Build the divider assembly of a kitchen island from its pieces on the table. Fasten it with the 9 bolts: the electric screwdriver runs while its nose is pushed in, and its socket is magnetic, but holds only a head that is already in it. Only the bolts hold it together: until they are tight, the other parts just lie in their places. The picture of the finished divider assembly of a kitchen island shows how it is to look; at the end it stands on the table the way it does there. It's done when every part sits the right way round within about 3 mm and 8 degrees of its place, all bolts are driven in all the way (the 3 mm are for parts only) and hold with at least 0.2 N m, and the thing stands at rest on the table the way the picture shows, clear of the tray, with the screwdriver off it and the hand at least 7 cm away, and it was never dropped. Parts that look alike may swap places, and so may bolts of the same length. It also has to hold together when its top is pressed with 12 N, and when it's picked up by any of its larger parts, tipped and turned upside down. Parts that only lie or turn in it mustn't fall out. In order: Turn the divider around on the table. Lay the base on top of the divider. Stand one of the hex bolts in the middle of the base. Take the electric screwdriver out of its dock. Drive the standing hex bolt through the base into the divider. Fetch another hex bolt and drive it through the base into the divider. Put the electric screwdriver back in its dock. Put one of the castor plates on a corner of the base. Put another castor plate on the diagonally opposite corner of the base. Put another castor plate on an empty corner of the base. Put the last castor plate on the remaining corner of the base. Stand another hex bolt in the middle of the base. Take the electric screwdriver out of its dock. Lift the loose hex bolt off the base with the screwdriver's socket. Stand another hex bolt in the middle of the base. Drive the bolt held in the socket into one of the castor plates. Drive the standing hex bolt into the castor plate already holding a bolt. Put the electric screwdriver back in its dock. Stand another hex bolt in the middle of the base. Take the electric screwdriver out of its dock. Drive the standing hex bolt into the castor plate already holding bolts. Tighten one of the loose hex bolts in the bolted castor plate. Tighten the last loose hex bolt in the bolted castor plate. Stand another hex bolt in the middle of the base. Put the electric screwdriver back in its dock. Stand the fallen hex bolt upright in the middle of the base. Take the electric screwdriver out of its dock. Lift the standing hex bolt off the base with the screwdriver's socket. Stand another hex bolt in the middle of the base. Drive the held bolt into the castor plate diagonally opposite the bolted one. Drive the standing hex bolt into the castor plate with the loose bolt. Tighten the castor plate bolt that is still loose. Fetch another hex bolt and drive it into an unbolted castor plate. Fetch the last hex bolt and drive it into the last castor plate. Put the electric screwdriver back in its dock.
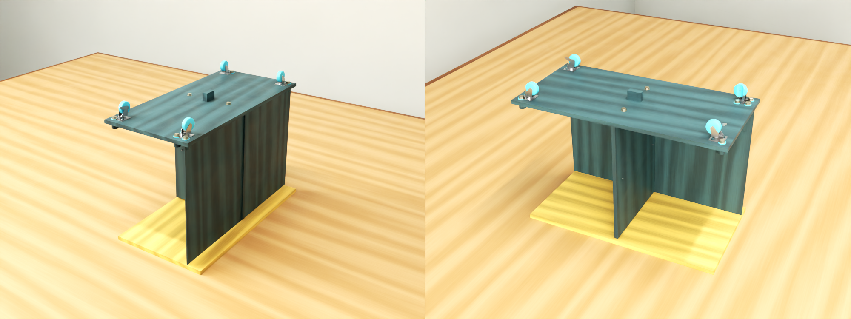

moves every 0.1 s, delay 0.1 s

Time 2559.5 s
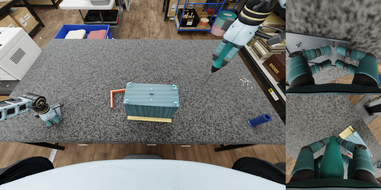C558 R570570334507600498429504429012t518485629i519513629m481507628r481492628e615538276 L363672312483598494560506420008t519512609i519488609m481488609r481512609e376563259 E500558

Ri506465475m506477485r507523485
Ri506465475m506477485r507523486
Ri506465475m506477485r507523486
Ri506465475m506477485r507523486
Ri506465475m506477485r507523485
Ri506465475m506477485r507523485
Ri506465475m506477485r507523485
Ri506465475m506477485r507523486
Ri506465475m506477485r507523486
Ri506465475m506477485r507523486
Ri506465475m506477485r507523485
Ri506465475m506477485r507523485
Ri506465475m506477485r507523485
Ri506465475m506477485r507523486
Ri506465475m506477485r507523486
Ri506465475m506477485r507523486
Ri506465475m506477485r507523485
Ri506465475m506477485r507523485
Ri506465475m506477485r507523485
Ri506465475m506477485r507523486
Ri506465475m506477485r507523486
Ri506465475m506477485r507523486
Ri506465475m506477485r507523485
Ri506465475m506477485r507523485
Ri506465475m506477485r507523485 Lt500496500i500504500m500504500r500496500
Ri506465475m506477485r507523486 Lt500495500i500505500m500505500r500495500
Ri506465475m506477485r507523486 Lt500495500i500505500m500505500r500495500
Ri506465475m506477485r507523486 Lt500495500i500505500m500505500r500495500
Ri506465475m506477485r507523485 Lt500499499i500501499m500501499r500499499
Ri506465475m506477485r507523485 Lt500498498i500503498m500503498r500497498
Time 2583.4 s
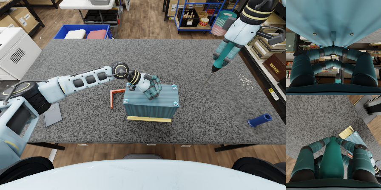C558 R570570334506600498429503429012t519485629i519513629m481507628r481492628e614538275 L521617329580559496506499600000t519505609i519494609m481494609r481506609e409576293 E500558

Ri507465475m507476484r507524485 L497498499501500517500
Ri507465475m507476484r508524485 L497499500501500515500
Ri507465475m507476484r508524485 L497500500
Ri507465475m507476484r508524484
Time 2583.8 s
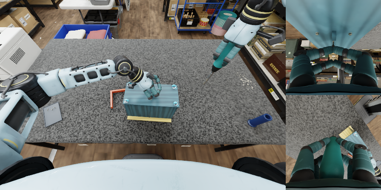C558 R570570334506600498429503429012t519485629i519513629m481507628r481492628e614538275 L520618329570572496506499600000t519505609i519494609m481494609r481506609e411570296 E500558

Ri507465475m507476484r508524484
Ri507465475m507476484r508524484
Ri507465475m507476484r508524485
Ri507465475m507476484r508524485 L500500499
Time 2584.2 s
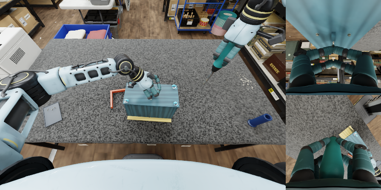C558 R570570334506600498429503429012t519485629i519513629m481507628r481492628e614538275 L519618330568573496506499600000t519505609i519494609m481494609r481506609e412569297 E500558

Ri507465475m507476484r508524484
Ri507465475m507476484r508524484
Ri507465475m508476484r508524484
Ri507465475m508476484r508524484
Ri507465475m508476484r508524484
Ri507465475m508476484r508524484
Ri507465475m508476484r508524484
Ri507465475m508476484r508524484
Ri507465475m508476484r508524484
Ri507465475m508476484r508524484
Ri507465475m508476484r508524484
Ri507465475m508476484r508524484
Ri507465475m508476484r508524484
Ri507465475m508476484r508524484
Ri507465475m508476484r508524484
Ri507465475m508476484r508524484
Ri507465475m508476484r508524484
Ri507465475m508476484r508524484
Ri507465475m508476484r508524484
Ri507465475m508476484r508524484
Ri507465475m508476484r508524484
Ri507465475m508476484r508524484
Ri507465475m508476484r508524484
Ri507465475m508476484r508524484
Ri507465475m508476484r508524484
Ri507465475m508476484r508524485
Ri507465475m508476484r508524485
Ri507465475m508476484r508524485
Ri507465475m508476484r508524484
Ri507465475m508476484r508524485
Rt497525486i507465475m508476484r508524485
Ri507465475m508476484r508524485
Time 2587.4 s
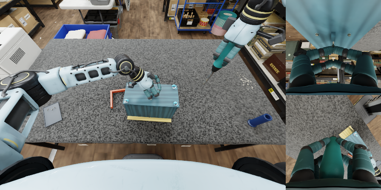C558 R570570334506600498429503429012t519485629i519513629m481507628r481492628e614538275 L520618330568573496507499600000t519505609i519494609m481494609r481506609e412569297 E500558

Ri507465475m508476484r508524485
Ri507465475m508476484r508524485
Ri507465475m508476484r508524485
Ri507465475m508476484r508524485
Ri507465475m508476484r508524485
Ri507465475m508476484r508524485
Ri507465475m508476484r508524485
Ri507465475m508476484r508524485
Ri507465475m508476484r508524485
Ri507465475m508476484r508524485
Ri507465475m508476484r508524485
Ri507465475m508476484r508524485
Ri507465475m508476484r508524485
Ri507465475m508476484r508524485
Ri507465475m508476484r508524485
Ri507465475m508476484r508524485
Ri507465475m508476484r508524485
Ri507465475m508476484r508524485
Ri507465475m508476484r508524485
Ri507465475m508476484r508524485
Ri507465476m508476484r508524485
Ri507465476m508476484r508524485
Ri507465475m508476484r508524485
Ri507465475m508476484r508524485
Ri507465475m508476484r508524485
Ri507465476m508476484r508524485
Ri507465476m508476484r508524485 L498500498
Ri507465476m508476484r508524485 L498501498
Ri507465475m508476484r508524485 L498502499
Ri507465475m508476484r508524485 L498502499
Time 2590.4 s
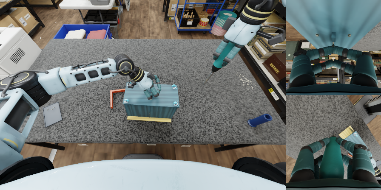C558 R570570334506600498429503429012t519485629i519513629m481507628r481492628e614538275 L519618330568573496507499600000t519505609i519494609m481494609r481506609e412569297 E500558

Ri507465476m508476484r508524485 L499502499
Ri507465476m508476484r508524485 L499503498
Ri507465476m508476484r508524485 L499503498
Ri507465476m508476484r508524485 L499503498
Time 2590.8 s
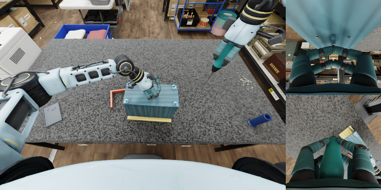C558 R570570334506600498429503429012t519485629i519513629m481507628r481492628e614538275 L519619330568573496507499600000t519505609i519494609m481494609r481506609e412570297 E500558

Ri507465476m508476484r508524485
Ri507465476m508476484r508524485 L499502499
Ri507465476m508476484r508524485
Ri507465476m508476484r508524485
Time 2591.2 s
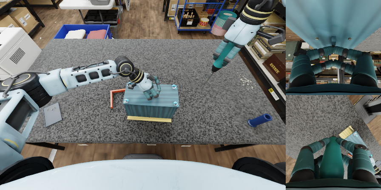C558 R570570334506600498429503429012t519485629i519513629m481507628r481492628e614538275 L519620330568573496507499600000t519505609i519494609m481494609r481506609e412570297 E500558

Ri507465476m508476484r508524485
Ri507465476m508476484r508524485
Ri507465476m508476484r508524485
Ri507465476m508476484r508524485
Ri507465476m508476484r508524485
Ri507465476m508476484r508524485
Ri507465476m508476484r508524485
Ri507465476m508476484r508524485 L499499498
Ri507465476m508476484r508524485 L499499499
Ri507465476m508476484r508524485 L499498499
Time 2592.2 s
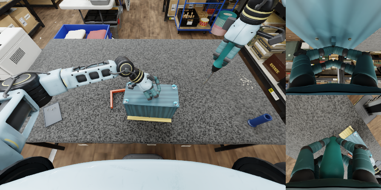C558 R570570334506600498429503429012t519485629i519513629m481507628r481492628e614538275 L519620330568573496507499600000t519505609i519494609m481494609r481506609e412570297 E500558

Ri507465476m508476484r508524485
Ri507465476m508476484r508524485
Ri507465476m508476484r508524485
Ri507465476m508476484r508524485
Ri507465476m508476484r508524485
Ri507465476m508476484r508524485
Ri507465476m508476484r508524485
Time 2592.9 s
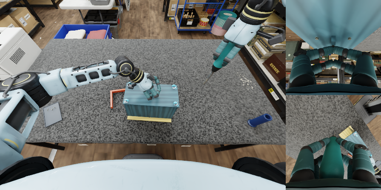C558 R570570334506600498429503429012t519485629i519513629m481507628r481492628e614538275 L519620330568573496507499600000t519505609i519494609m481494609r481506609e412570297 E500558

Ri507465476m508476484r508524485
Ri507465476m508476484r508524485
Ri507465476m508476484r508524485
Ri507465476m508476484r508524485
Ri507465476m508476484r508524485
Ri507465476m508476484r508524485
Ri507465476m508476484r508524485
Ri507465476m508476484r508524485
Ri507465476m508476484r508524485
Ri507465476m508476484r508524485
Ri507465476m508476484r508524485
Ri507465476m508476484r508524485
Ri507465476m508476484r508524485
Ri507465476m508476484r508524485 Lt500497498i500505497m500504497r500496497
Ri507465476m508476484r508524485 Lt500499499i500502499m500501499r500499499
Ri507465476m508476484r508524485 Lt500505500i500496500m500496500r500504500
Ri507465476m508476484r508524485 Lm500496500
Ri507465476m508476484r508524485 Lt500504500
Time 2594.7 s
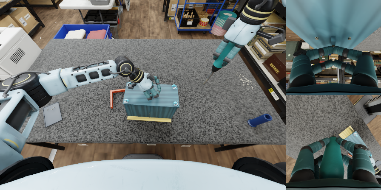C558 R570570334506600498429503429012t519485629i519513629m481507628r481492628e614538275 L519620330568573496507499600000t519508609i519493609m481492609r481508609e412570297 E500558

Ri507465476m508476484r508524485
Ri507465476m508476484r508524485
Ri507465476m508476484r508524485
Ri507465476m508476484r508524485
Ri507465476m508476484r508524485
Ri507465476m508476484r508524485
Ri507465476m508476484r508524485 L497497499
Ri507465476m508476484r508524485 L496493499
Ri507465476m508476484r508524485 L495487499
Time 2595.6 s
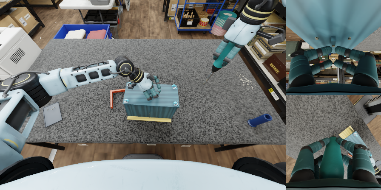C558 R570570334506600498429503429012t519485629i519513629m481507628r481492628e614538275 L519620330568573496507499600004t519510609i519490609m481490609r481510609e412570297 E500558

Ri507465476m508476484r508524485 L495482499500500501500r500501500
Ri507465476m508476484r508524485 L498483499501500507500
Ri507465476m508476484r508524485 L501488498501500514500t500501500i500499500m500499500
Ri507465476m508476484r508524485 L505493497502500519500
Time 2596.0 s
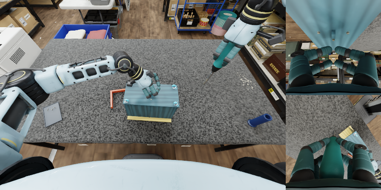C558 R570570334506600498429503429012t519485629i519513629m481507628r481492628e615538275 L518615330565576497506499600004t519510609i519490609m481490609r481510609e412568297 E500558

Ri507465476m508476484r508524485 L507497497502500522500r500501500
Ri507465476m508476484r508524485 L508498498502500524500m500499500
Ri507465476m508476484r508524485 L508498498502500524500t500501500i500499500m500499500r500501500
Ri507465476m508476484r508524485 L508498498502500524500
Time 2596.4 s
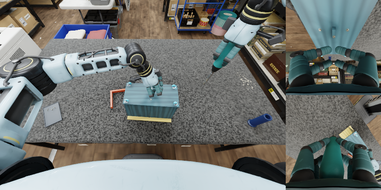C558 R570570334506600498429503429012t519485629i519513629m481507628r481492628e614538275 L519615329546589498507499600006t519511609i519489609m481489609r481511609e420561302 E500558

Ri507465475m508476483r508524484 L509498498502500524500m500499500r500501500
Ri507465475m508476483r508524484 L508498498502500522500
Ri507465476m508476484r508524485 L506498498502500518500
Ri507465476m508476484r508524485 L503499498502500512500
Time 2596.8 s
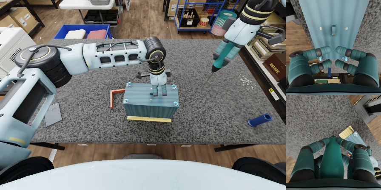C558 R570570334506600498429503429012t519485629i519513629m481507628r481492628e614538275 L521615329522598499507500600008t519512609i519488609m481488609r481512609e434554306 E500558

Ri507465476m508476484r508524485
Ri507465475m508476483r508524484 L499499499
Ri507465475m508476483r508524484
Ri507465475m508476483r508524484
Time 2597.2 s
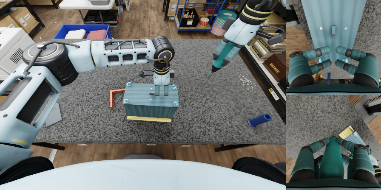C558 R570570334506600498429503429012t519485629i519513629m481507628r481492628e614538275 L521615329514599500507499600008t519512609i519488609m481488609r481512609e440552306 E500558

Ri507465476m508476484r508524485
Ri507465476m508476484r508524485
Ri507465476m508476484r508524485
Ri507465475m508476483r508524484
Ri507465475m508476483r508524484
Ri507465475m508476483r508524484
Ri507465476m508476484r508524485
Ri507465476m508476484r508524485
Ri507465475m508476483r508524484
Ri507465475m508476483r508524484
Ri507465475m508476483r508524484
Ri507465475m508476483r508524484
Ri507465475m508476483r508524484
Ri507465475m508476483r508524484
Ri507465475m508476483r508524484
Ri507465475m508476483r508524484
Ri507465475m508476483r508524484
Ri507465475m508476483r508524484
Ri507465475m508476483r508524484
Ri507465475m508476483r508524484
Ri507465475m508476483r508524484
Ri507465475m508476483r508524484
Ri507465475m508476483r508524484
Ri507465475m508476483r508524484
R493498498i507465475m508476483r508524484 L494497499
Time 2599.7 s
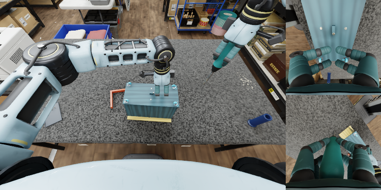C558 R570570334506600498429503429012t519485629i519513629m481507628r481492628e614538275 L521615329514599500507499600008t519512609i519488609m481488609r481512609e441552306 E500558

R482498498i507465475m508476483r508524484 L485491499
R467498497i507465475m508476483r508524484 L472483501
R451498497i507465475m508476483r508524484 L458476502e463486498
R439499496i507465475m508476483r508524484 L449472503
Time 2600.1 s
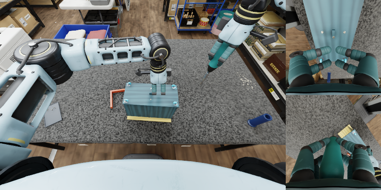C558 R564570334506600498429503429012t519485629i519513629m481507628r481492628e612538277 L516612330514599501507498600008t519512609i519488609m481488609r481512609e436551306 E500558

R431500496i507465475m508476483r508524484 L444469503
R429501495i507465475m508476483r508524484 L443470503
R429500495i507465475m508476483r508524484 L442475502
R434502496i507465475m508476483r508524484 L441481502499500500500
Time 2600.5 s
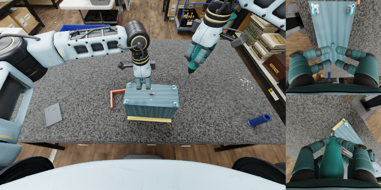C558 R543571333507600498429503429012t519485629i519513629m481507628r481492628e604536287 L500604331515599501507498600008t519512609i519488609m481488609r481512609e422547304 E500558

R442506497i507465475m508476483r508524484 L440489502499500499500
R450511497i507465475m508476483r508524484 L439497502499500498500
R457515498i507465475m508476483r508524484e470500516 L438505502499499497500
R462517497501500500500i507465475m508476483r508524484 L437513502499499497500e454509468
